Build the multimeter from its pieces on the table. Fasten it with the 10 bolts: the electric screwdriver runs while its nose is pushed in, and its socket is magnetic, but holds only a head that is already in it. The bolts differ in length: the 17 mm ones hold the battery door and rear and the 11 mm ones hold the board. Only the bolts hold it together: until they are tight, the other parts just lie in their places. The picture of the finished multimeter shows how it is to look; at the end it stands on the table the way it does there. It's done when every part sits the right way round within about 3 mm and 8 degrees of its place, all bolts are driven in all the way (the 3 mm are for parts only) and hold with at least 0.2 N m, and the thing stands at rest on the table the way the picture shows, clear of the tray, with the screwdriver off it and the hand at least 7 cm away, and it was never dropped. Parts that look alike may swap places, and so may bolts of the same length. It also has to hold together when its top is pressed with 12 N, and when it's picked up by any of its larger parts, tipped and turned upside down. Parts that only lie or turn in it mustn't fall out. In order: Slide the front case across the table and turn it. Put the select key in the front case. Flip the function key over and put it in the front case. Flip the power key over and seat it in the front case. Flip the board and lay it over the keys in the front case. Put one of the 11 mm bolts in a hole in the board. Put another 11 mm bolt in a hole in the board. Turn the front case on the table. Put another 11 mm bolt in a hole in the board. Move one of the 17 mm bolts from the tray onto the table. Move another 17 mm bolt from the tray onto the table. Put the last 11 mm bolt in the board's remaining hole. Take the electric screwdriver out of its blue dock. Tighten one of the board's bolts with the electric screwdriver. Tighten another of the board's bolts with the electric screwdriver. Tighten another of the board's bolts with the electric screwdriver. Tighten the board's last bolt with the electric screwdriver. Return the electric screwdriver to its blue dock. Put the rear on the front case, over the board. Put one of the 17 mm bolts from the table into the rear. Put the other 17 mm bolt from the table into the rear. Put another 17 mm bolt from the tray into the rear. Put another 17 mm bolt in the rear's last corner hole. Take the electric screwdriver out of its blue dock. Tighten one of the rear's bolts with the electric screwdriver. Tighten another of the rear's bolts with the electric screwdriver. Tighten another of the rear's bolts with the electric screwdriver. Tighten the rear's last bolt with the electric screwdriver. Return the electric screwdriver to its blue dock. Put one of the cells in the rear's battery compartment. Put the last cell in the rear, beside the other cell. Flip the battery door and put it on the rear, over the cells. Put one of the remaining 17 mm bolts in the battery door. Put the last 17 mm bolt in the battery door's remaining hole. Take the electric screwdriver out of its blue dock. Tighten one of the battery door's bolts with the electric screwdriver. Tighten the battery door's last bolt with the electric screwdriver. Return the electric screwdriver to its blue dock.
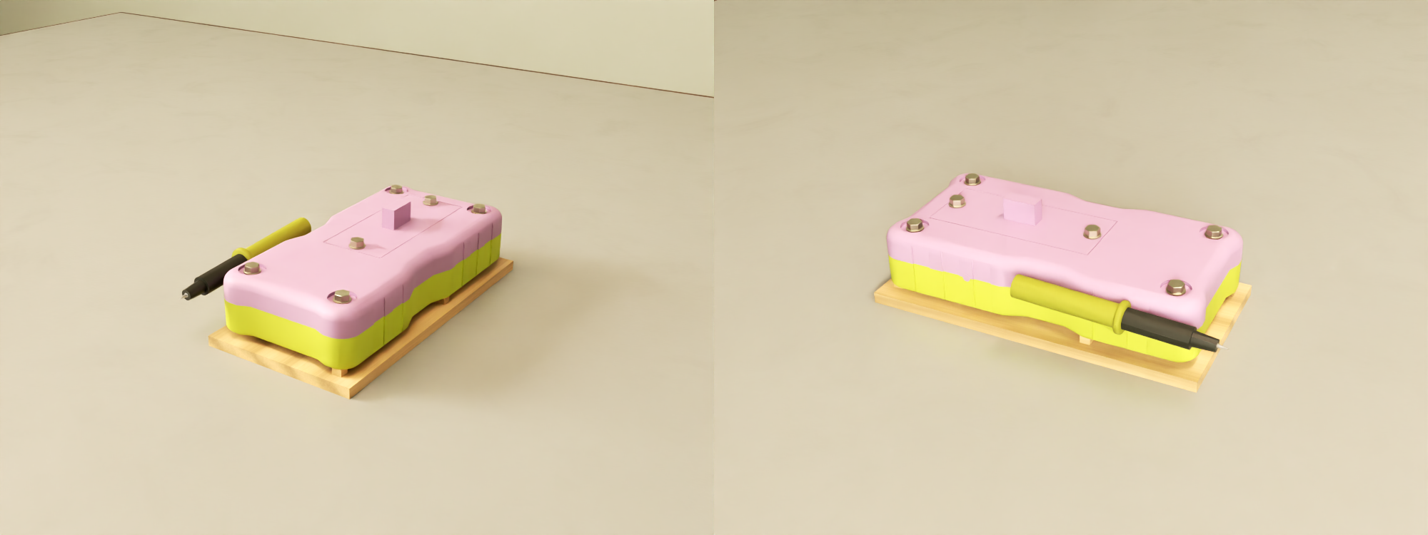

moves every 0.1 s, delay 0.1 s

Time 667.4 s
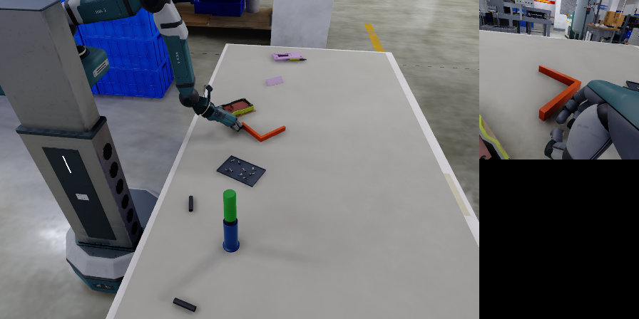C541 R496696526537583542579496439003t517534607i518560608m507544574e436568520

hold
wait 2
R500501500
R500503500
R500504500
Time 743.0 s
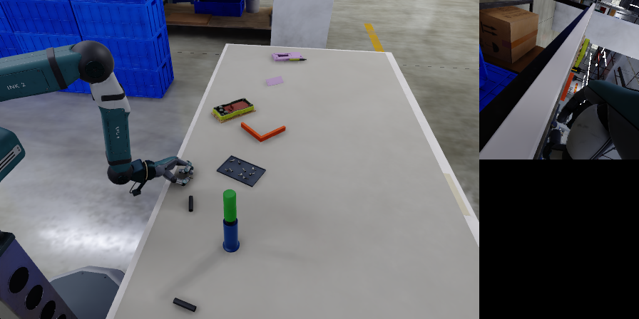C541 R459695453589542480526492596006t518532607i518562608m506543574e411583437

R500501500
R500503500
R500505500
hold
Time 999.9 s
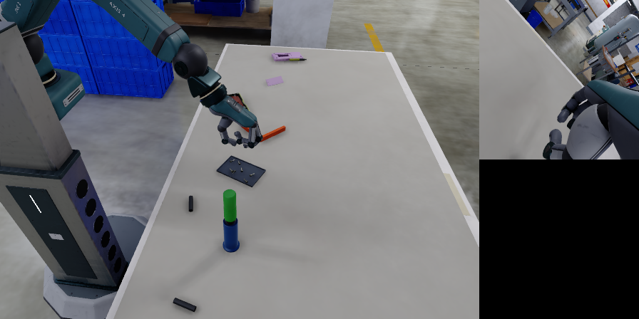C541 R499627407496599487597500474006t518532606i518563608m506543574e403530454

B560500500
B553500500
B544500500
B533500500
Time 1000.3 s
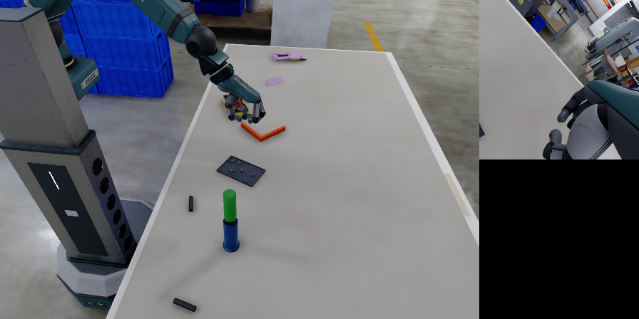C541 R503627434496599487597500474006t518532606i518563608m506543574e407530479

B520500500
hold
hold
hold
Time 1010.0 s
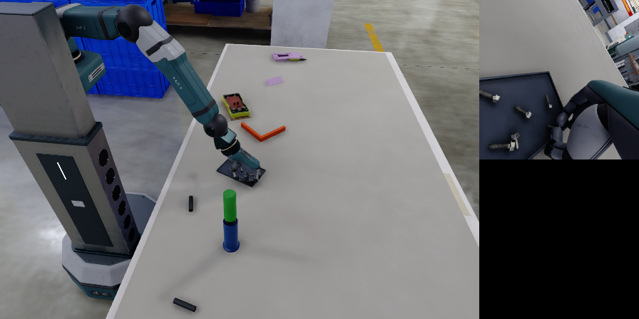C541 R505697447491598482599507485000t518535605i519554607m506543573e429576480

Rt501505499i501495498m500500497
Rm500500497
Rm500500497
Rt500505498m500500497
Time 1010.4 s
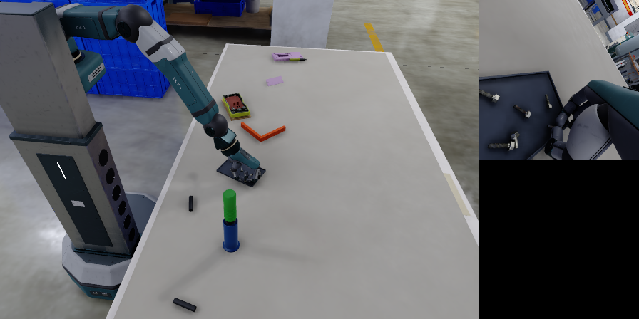C541 R505697446491598482599507485000t518536606i519554607m506544569e429576480

Rm500500497
Rm500500497
Rm500500497
Rm500501498
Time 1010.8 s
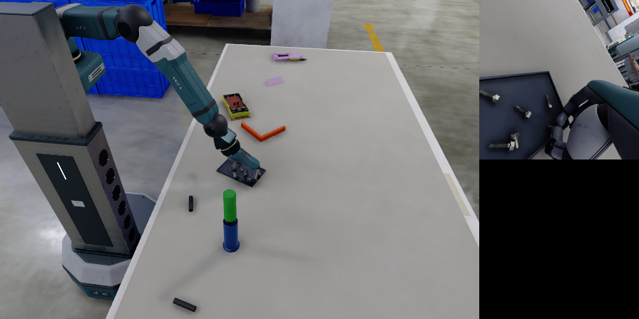C541 R505697446491598482599507485000t518536606i519554607m506544565e429576480

hold
Rm500501499
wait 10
R500500500
R500497500
R500492500
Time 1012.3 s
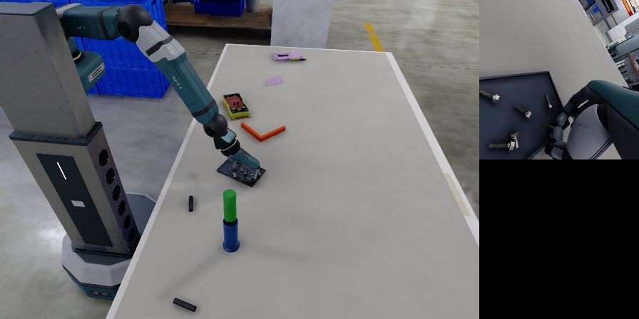C541 R505697446490598482599507485000t518536606i519554608m506545563e429576480

R500487500
R500486500
R500491500
R500496500500500501500
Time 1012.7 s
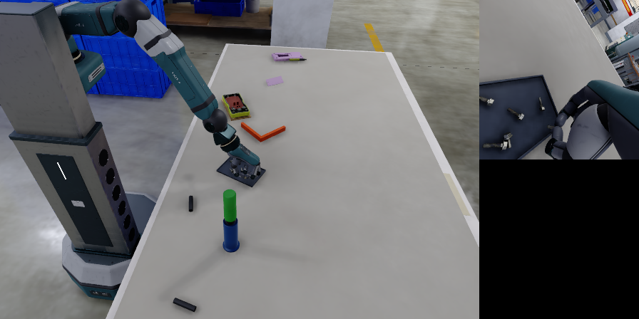C541 R505692446491598482599507485000t518536606i519554608m506545563e428572480

hold
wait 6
R500499500
R499490502502502500500t501504499i501496498
R498481506504504501500t500503499i500497498
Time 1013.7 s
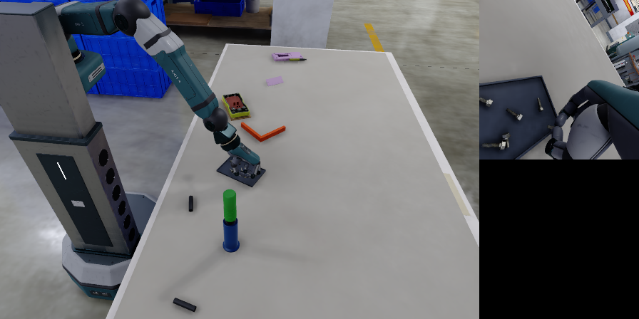C541 R505692446490598482599508485000t518536606i519554608m506545563e428571480

R496483512507508502500m500500501
R494493517510512504500t500502499
R493499521512514505500m500500502
R493500522512515505500i501498499
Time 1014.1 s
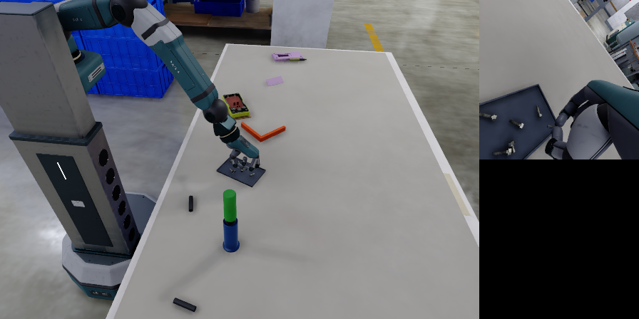C541 R503686451486599493596512476000t518536606i519554608m506545563e427565482

R493500523511515505500m500500502
R493500523511515506500
R493500522511516506500
R492500522510516506500m500499501
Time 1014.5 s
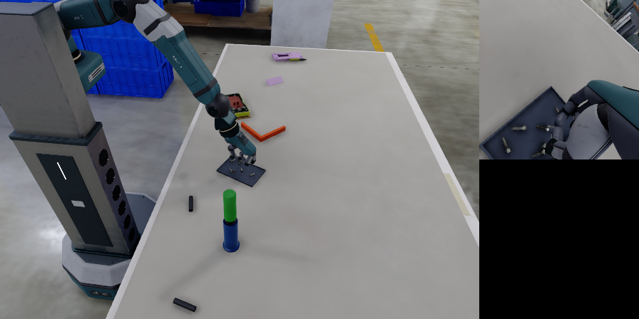C541 R500686461480597513588524459000t518536606i520554608m506545565e428564485

R492500523509516507500
R492500523509516507500
R492501522508516508500m500500501
R491501523507516508500
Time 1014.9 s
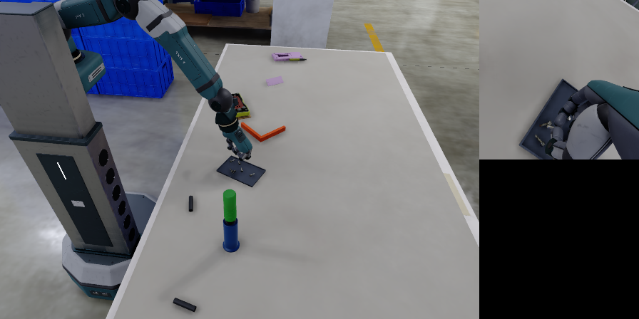C541 R496686471476592531573538444000t518536606i520554608m506544566e428563488

R491501524506516508500
R491500524506516508500t501502499
R491500524505517509500
R490500524504517509500
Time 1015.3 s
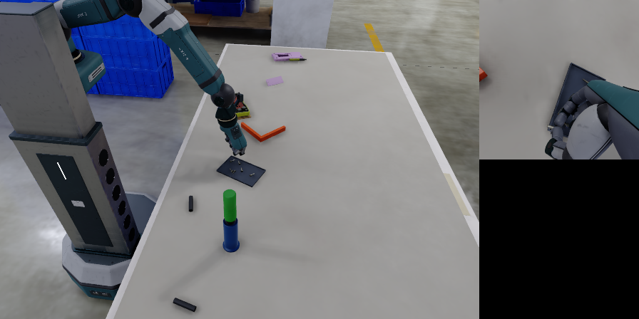C541 R493687480476586544557550434000t518536606i520554608m506544567e429562492

R490501525504516509500
R491501525503516510500
R491501526502517510500
R491500527501517510500
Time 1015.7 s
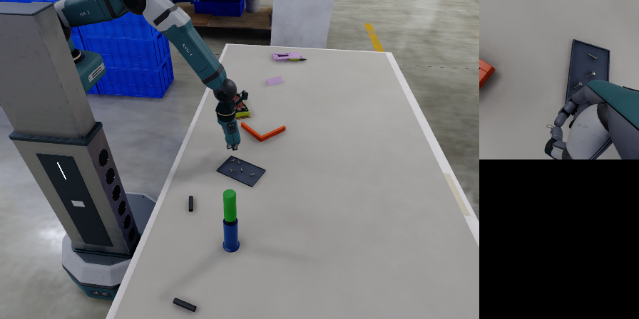C541 R489687492477580556529561426000t518536606i520554608m506544567e431562496

R490499527500516510500
R490499526499516511500
R490500526498516511500
R490500527497515511500
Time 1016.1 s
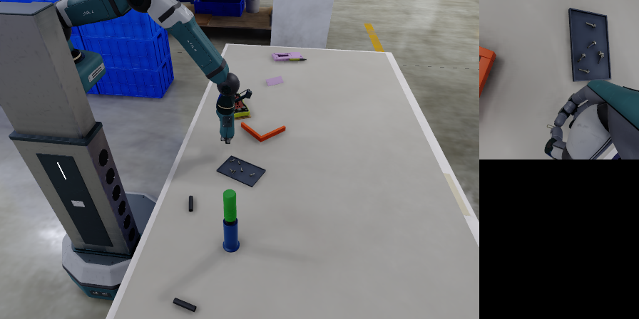C541 R485686504480576561502563422000t518536606i520554608m506544567e432562503

R490500527496515511500i500497499
R490500527495515511500
R490500527494515511500
R491500527493514511500
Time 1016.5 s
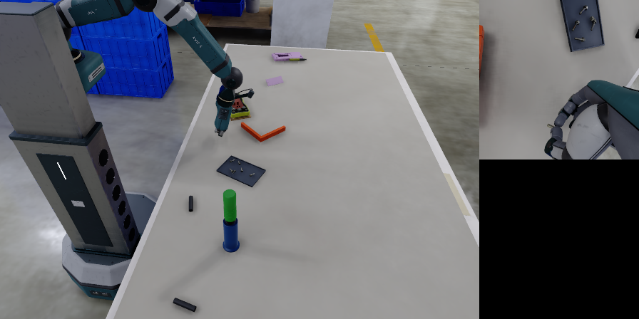C541 R481686515482577561474557422000t518536606i519553608m506544567e433564510

R491500528491513511500
R490499528490513511500
R490499528489513510500
R490501527489511509500
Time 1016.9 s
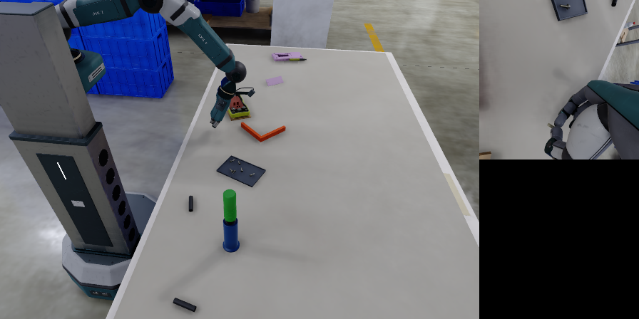C541 R478687526482581556454544423000t518536606i519553608m506544567e434568519

R493508521491508507500
R496516512494505505500
R498514504
hold
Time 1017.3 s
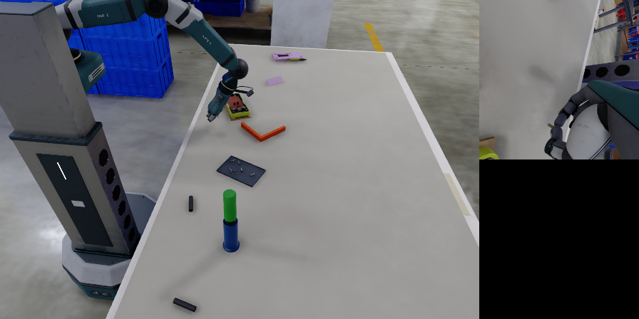C541 R474690536480586547438525426000t518536606i519553608m506544567e435575526

hold
Rt500502500
R501500500i500497498
R501502500
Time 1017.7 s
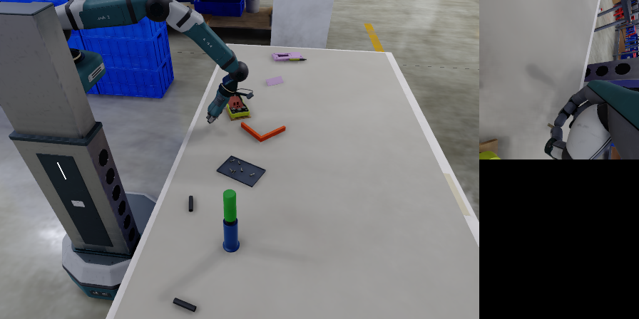C541 R474691536479586546437525426000t518536606i519553608m506544567e435577526

R501506500
R501509500
R501510500
R500509501
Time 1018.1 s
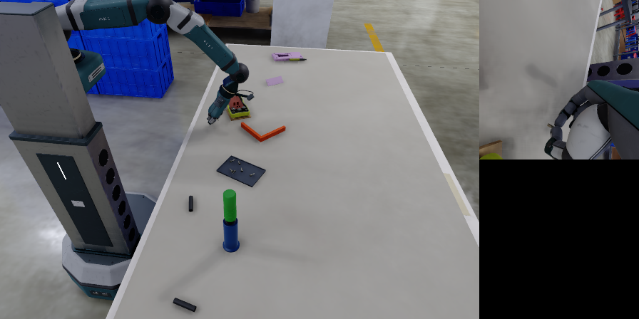C541 R474693536479586546437525426000t518536606i519553608m506544567e436579526

hold
hold
hold
hold
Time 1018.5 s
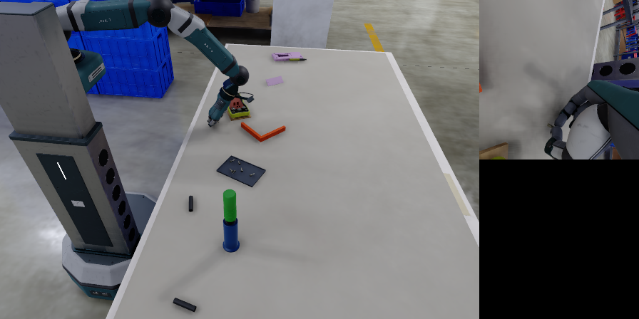C541 R474696536479586546437525426000t518536606i519553608m506544567e436581526

hold
R500501500i501498498
R500503500
R500504500t499501500m500500501
R500503500
hold
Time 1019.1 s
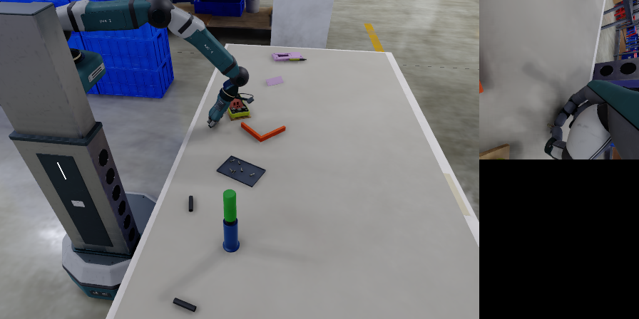C541 R474697536479586546437525426000t518536606i519554608m506544567e436582526

R501501500t500502499i500499500m500500501
R501501500
R500500500
hold
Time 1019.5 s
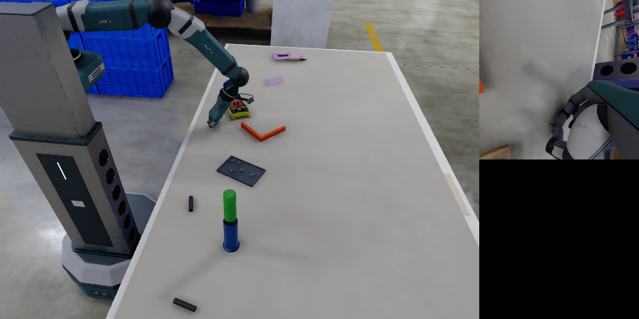C541 R474697536479586546437525426000t518538606i520552607m506544568e436582526

Ri500499500
hold
hold
Rt500501500
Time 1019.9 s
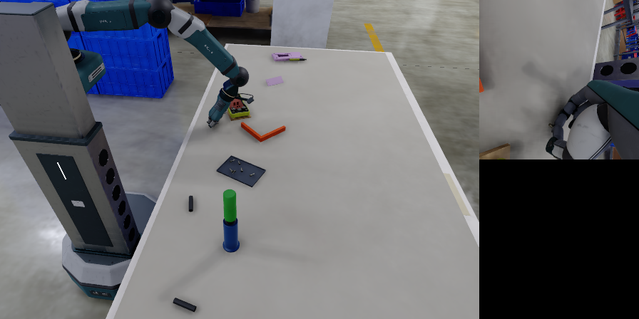C541 R474697536479586546437525426000t518538606i520551607m506544569e436582526

hold
R500501499t500500501i499502500m500500502
Rt500496501i499507501m500499504
Rt500495501i499509501
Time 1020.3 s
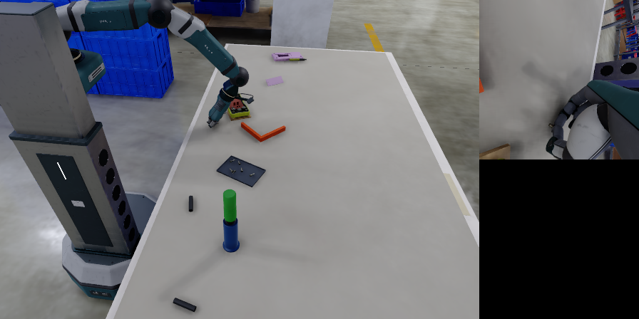C541 R474697536479586546437525426000t518538606i519552607m506544569e436582526

R500501500t500496500i499509501m500500503
Ri499508502m500500502
Ri499507502
Rm500500501
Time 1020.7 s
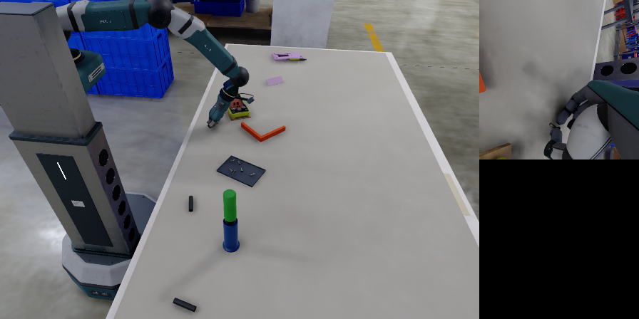C541 R475697537479586546437525426002t518534606i519558606m506543573e436582526

Rt500497500i498508502
Ri498508502
R499498498t500498500
R499486497501499500500i499506502
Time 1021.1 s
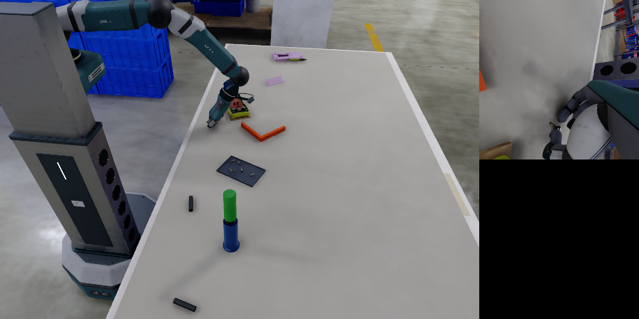C541 R475697537479586546437525426007t518531606i518563607m507543574e436582527

R500477497503496498500
R500482497507492496500i500497500
R500493496509488494500i501496499
R502499495510486493500i501496499
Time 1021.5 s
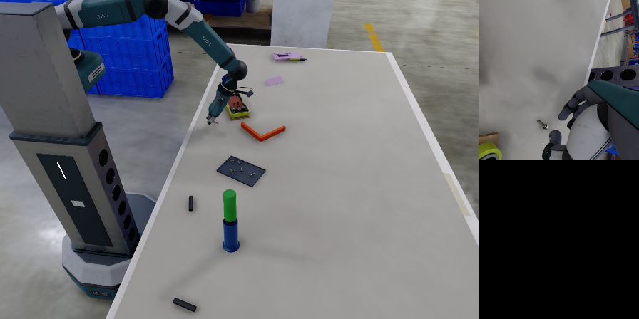C541 R474690536479584550445532423009t518531606i517566609m506543574e435574526

R502500495510485493500
R502500496509485493500
R501501497508485493500
R502501497508485492500
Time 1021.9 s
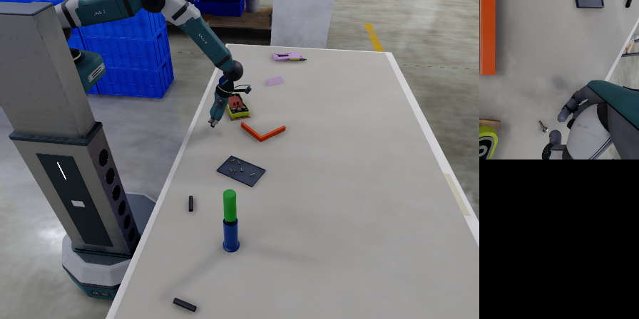C541 R475690534476579556466547419008t518531606i518564608m506543574e434569523

R501501497507484492500
R502500497507484492500
R502500497506484492500
R502501497505484492500
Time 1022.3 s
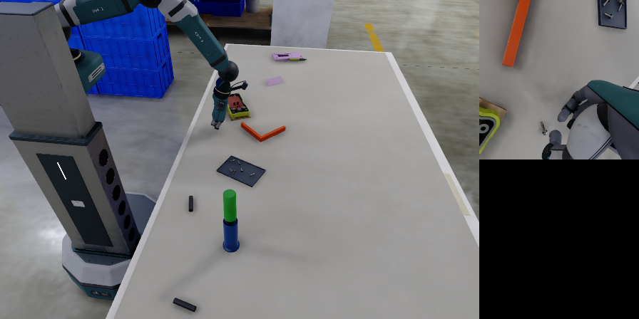C541 R476690533471576558491558419008t518531606i518564608m506543574e433565521

R501500497505484492500
R501500498504484492500
R501500498504483492500
R502500497503483492500
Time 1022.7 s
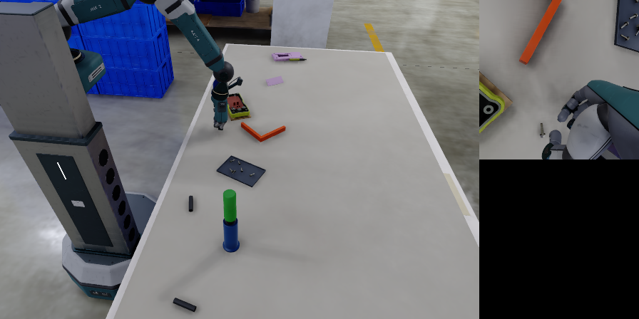C541 R476690532466576556516563424008t518531606i518564608m506543574e432561520

R502500497503484492500
R502500497502484492500
R501500498502483492500
R501500498501483492500
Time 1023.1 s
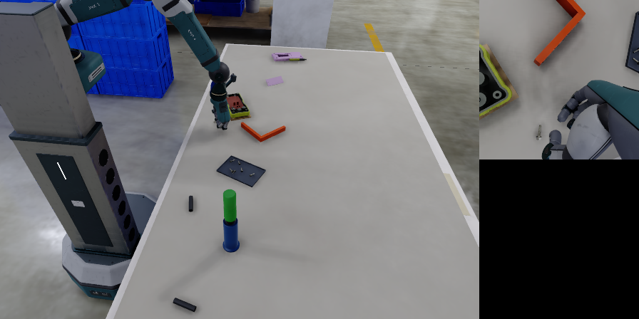C541 R477690530462578550541562434008t518531606i518564608m506543574e431559519

R501500498501483492500
R501500498500483492500
R501500499500483492500
R501500499499483492500
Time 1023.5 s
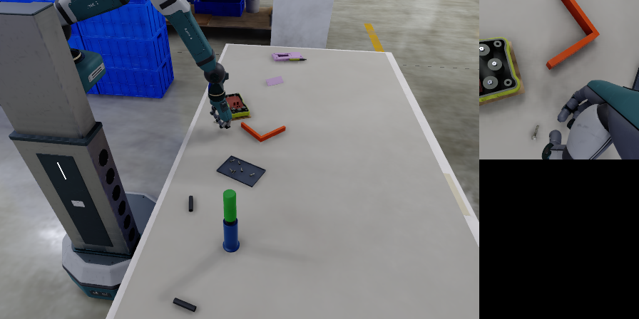C541 R477691529460582540563557447008t518531606i518564608m506543574e431557518

R501499498499483492500
R501499498498483492500
R501500498498483492500
R501500499497483492500
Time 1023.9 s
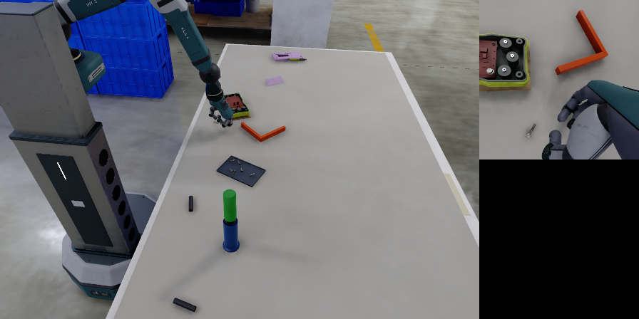C541 R478691528461587530579549462008t518531606i518564608m506543574e430555518

R500500499497484492500
R500500499496484492500
R500500499496483492500
R500500499495483491500
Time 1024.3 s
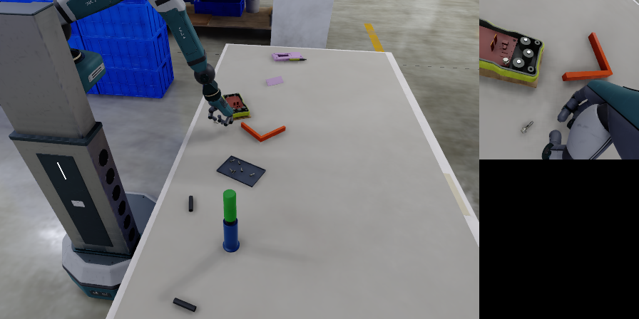C541 R478691527466593515592536483008t518531606i518564608m506543574e429553518

R500500499495484492500
R500500499495484492500
R500500499494484492500
R499500499494484492500
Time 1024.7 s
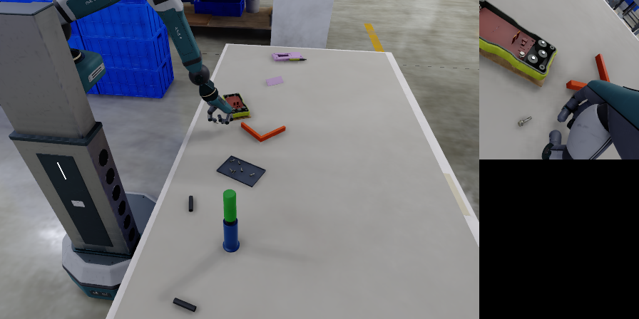C541 R479691526476597500597524503008t518531606i518564608m506543574e429552519

R499500499494485492500
R500500499494488493500
R500500499496491495500
R500500500498495497500
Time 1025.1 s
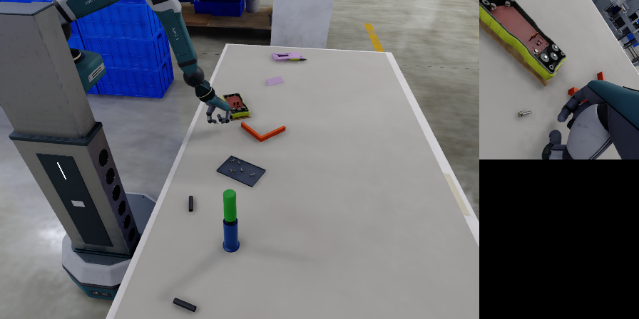C541 R479691525487598488597515521008t518531606i518564608m506543574e428552519

R499500500499498499500
hold
hold
hold
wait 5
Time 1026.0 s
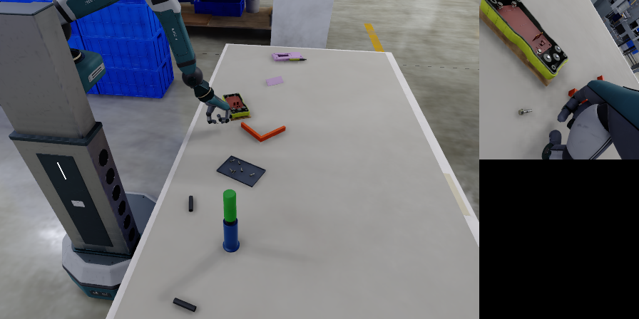C541 R479691525489598486596514523008t518531606i518564608m506543574e428552519

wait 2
R500500501499499499500
R499500502498495496500
R498501504496491493500
R497501506494488491500
R496501506493487489500t500499500i500499500
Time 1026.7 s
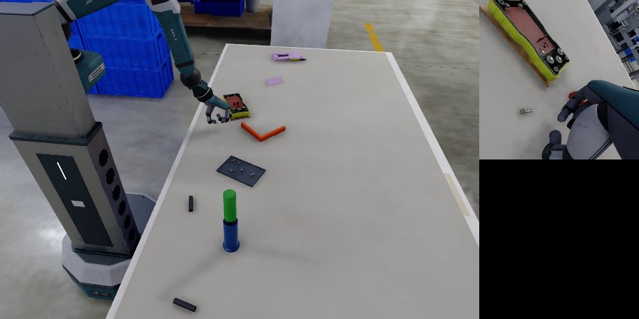C541 R479691525495598483595510529008t518531606i518564608m506543574e428552520

R497501506493487488500t500502499i500497499m500500498
R497502506493487489500t501504498i501494498m500500497
R496502506492487489500t500501500i500501500m500500501
R497501506492488488500t500499501i500502501
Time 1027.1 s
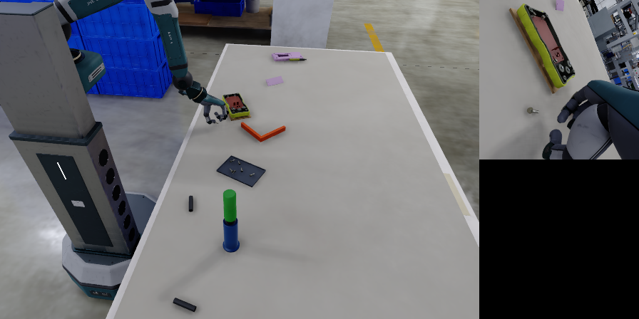C541 R478691527512596475590500544006t518531606i518562607m507543573e429554523

R496502506492488488500i499503501
R496502506491488488500
R497502506491489488500
R497502506491489488500
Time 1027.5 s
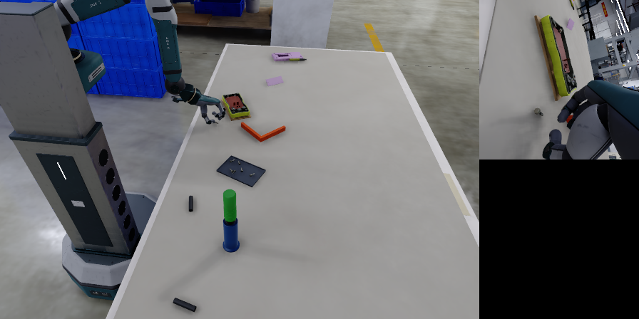C541 R478692529535587467578492562006t518531606i518563608m507543575e431558525

R497502506490490487500
R497503505490490487500
R497503506490491487500
R497503506490491487500i500499500
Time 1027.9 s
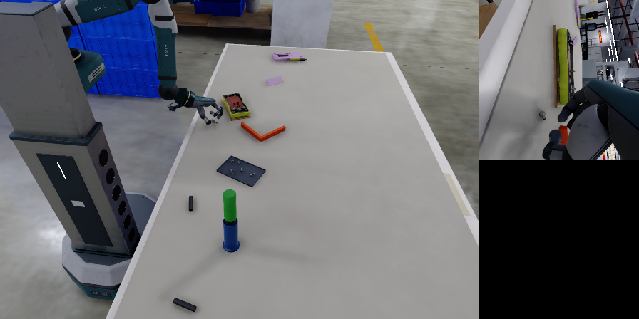C541 R477692532555574462566489574007t518531606i518563608m507543575e433565528

R497502506489491487500
R497502505489492487500
R498503506490493486500
R498506505491494488500
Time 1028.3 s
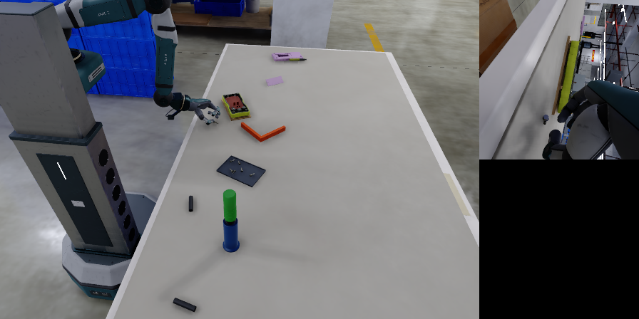C541 R477692534572557460554490583006t518531606i518562608m507543575e434574531

R498510504493496491500
R499511502495497494500
hold
hold
